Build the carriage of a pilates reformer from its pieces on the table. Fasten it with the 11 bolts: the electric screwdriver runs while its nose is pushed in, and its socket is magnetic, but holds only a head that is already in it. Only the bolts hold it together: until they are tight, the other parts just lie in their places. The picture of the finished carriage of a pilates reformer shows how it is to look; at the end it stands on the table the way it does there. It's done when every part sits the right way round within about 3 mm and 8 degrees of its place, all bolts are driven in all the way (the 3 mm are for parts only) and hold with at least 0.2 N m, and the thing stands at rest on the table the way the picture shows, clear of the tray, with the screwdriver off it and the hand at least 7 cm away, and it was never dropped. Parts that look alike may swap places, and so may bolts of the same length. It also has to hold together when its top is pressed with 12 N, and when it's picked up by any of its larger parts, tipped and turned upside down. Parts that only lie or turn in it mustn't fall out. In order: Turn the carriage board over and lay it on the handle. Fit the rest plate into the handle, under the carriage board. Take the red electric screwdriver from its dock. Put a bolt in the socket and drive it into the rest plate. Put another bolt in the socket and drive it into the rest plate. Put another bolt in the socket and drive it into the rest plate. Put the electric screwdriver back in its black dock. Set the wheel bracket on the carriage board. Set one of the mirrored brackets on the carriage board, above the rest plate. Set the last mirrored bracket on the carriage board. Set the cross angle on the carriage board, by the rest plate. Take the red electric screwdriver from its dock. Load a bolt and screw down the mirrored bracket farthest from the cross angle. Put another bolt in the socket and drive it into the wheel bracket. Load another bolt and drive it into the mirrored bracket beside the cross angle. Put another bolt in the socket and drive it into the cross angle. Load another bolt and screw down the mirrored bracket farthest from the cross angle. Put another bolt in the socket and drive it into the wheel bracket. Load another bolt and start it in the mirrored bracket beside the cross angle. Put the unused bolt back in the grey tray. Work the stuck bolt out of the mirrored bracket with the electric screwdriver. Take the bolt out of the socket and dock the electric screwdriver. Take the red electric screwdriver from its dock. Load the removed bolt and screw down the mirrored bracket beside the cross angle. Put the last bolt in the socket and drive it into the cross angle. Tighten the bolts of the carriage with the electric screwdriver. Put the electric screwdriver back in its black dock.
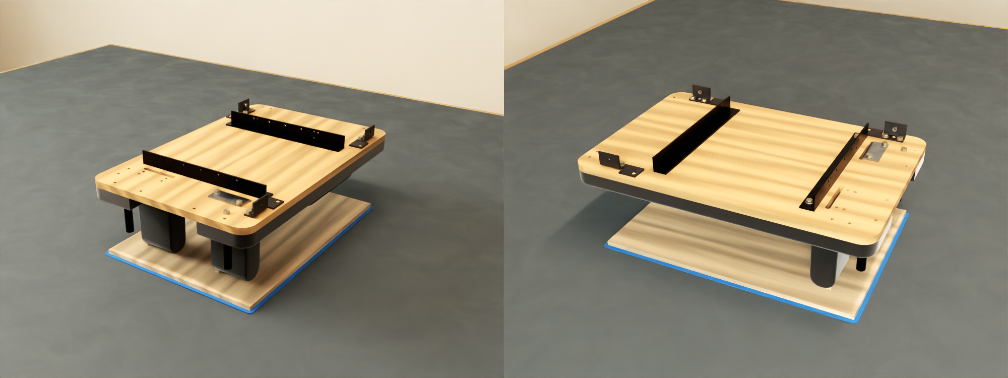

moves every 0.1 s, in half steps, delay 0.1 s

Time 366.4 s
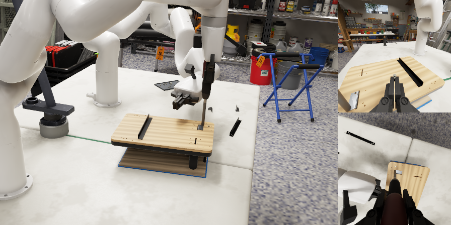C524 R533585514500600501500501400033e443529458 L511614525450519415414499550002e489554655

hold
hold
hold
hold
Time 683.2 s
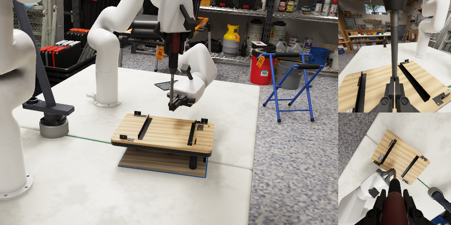C524 R505565514502600500409501458034e416514457 L508613517450518415414500550002e485531628

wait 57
L500500500
L502498501500500500514
L502498501500500500503
hold
hold
hold
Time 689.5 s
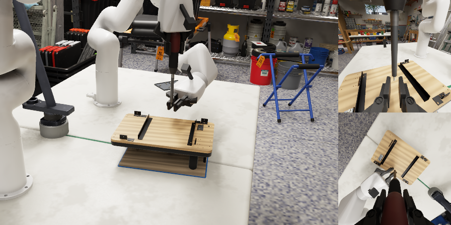C524 R505565514502600500409502458034e416514457 L508612517450518415414500550009e485531628

L501498505
L507498516
L516496528
L526494540e488492509
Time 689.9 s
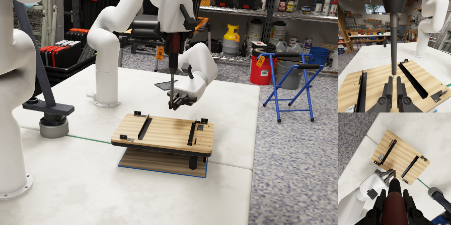C524 R505565514502600500409502458034e416514457 L510612522451518415413500550008e484530630

R494500503500494500500 L531494555506498497500
R485502510500482500500 L537498572514496492500
R474506517500466500500 L535504580523494488500e445460492
R461512524500450500500 L533512588532492484500
